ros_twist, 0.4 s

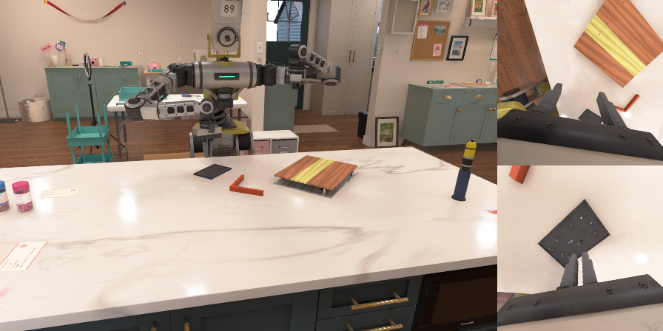R 326 -121 76, 0 0 -100, 31 -95 0, 9. L 320 260 293, 0 0 -100, 93 -36 0, 66. Base. Camera 1789 -300 559, -91 22 -34, 23 97 2

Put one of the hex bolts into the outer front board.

right_twist: {linear: {x: -0.014, y: -0.016, z: -0.017}, angular: {x: 0.00, y: 0.00, z: 0.92}}
right_gripper: {position: 0.010}
left_twist: {linear: {x: 0.000, y: 0.000, z: 0.000}, angular: {x: 0.00, y: 0.00, z: 0.00}}
left_gripper: {position: 0.066}
cmd_vel: {linear: {x: 0.000, y: 0.000}, angular: {z: 0.000}}
